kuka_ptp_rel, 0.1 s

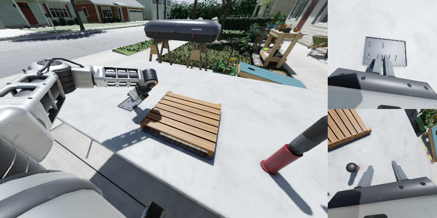R joints 98 60 -60 106 -90 88 -30, 490 -245 301, 56 26 -78, 82 -31 48, 52. L joints 89 55 -101 94 -125 100 123, 483 424 42, 8 64 -77, 99 -12 1, 6. Torso joints 275. Base. Head 28 40. Camera 115 40 398, 68 36 -64, 47 -88 0

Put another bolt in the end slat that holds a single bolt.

L: PTP_REL {A1 0.12, A2 1.66, A3 1.70, A4 1.64, A5 2.91, A6 -0.81, A7 0.05}
L: GRIP(0.0)
